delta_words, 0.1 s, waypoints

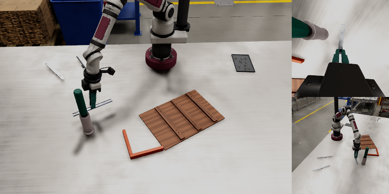R -231 773 705, -15 99 -8, -49 0 87, 7. Camera 1591, 0 72 70, 100 0 0

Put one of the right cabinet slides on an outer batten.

R right 41 up 24 away 6 tipaway 1 ccw 8 close 7
